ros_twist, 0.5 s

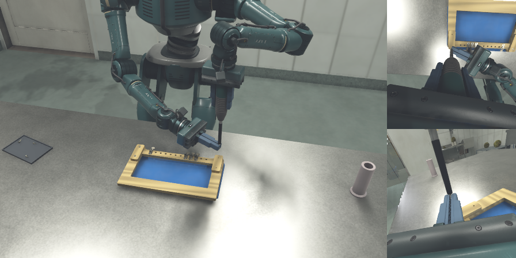R 467 260 79, 35 93 -13, 94 -35 1, 2. L 472 269 248, -1 0 -100, -16 -99 0, 35. Base. Camera 1361 393 832, -77 -18 -61, -23 97 0

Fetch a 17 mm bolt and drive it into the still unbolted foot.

right_twist: {linear: {x: 0.000, y: 0.000, z: 0.000}, angular: {x: 0.00, y: 0.00, z: 0.00}}
right_gripper: {position: 0.000}
left_twist: {linear: {x: 0.000, y: 0.000, z: 0.001}, angular: {x: 0.00, y: 0.00, z: -0.64}}
left_gripper: {position: 0.001}
cmd_vel: {linear: {x: 0.000, y: 0.000}, angular: {z: 0.000}}
